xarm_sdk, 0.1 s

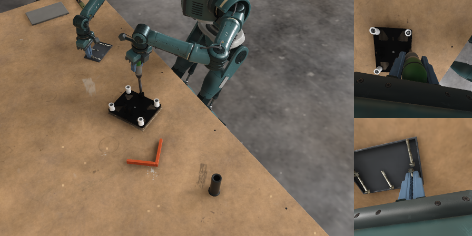R 597 -260 17, 0 0 -100, 81 59 0, 4. L 518 158 217, 6 -24 -97, -96 -26 0, 33. Base. Camera 987 1182 1256, -34 -52 -78, -83 55 0
right.set_servo_cartesian([596.6, -260.3, 17.0, -180.0, 0.2, 125.9])
right.set_gripper_position(28)
left.set_servo_cartesian([517.7, 158.1, 216.8, 179.8, -14.6, -74.7])
left.set_gripper_position(254)
base.move(0.0, 0.0, 0.0)

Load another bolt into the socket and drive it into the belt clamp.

right.set_servo_cartesian([594.8, -255.8, 30.7, -180.6, -0.9, 125.7])
right.set_gripper_position(3)
left.set_servo_cartesian([517.7, 158.2, 222.8, 179.8, -14.9, -74.7])
left.set_gripper_position(4)
